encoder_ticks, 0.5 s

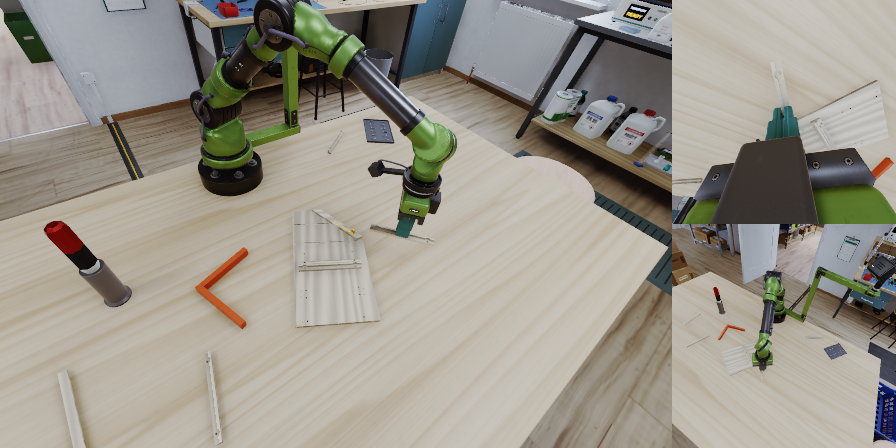R joints -19 40 8 79 -26 72 -32, 463 203 93, 0 0 -100, 63 -78 0, 3. Camera 703 -203 584, -50 44 -74, 59 80 8
1836,2506,2135,2944,1756,2870,1689,3

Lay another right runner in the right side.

2009,2463,2159,3044,1763,2807,1418,0
